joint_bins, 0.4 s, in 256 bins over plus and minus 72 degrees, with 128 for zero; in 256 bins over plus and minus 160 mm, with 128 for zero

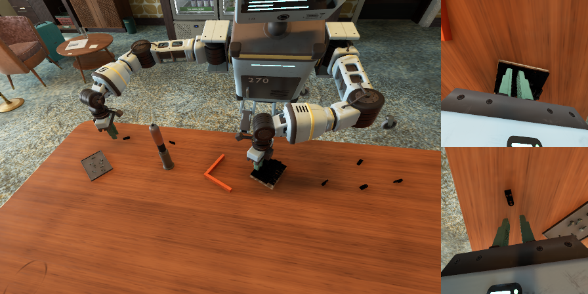R joints 106 88 -88 68 -85 78 -129, 384 -715 37, 0 1 -100, 95 31 0, 22. L joints 117 9 -97 90 -94 83 -37, 482 -20 43, 0 0 -100, -88 47 0, 12. Torso joints 348. Base. Camera 994 -50 717, -65 -15 -74, -17 98 -5

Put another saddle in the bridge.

127 129 128 132 128 126 130 52 128 128 128 128 128 128 128 22 128 128 128 128
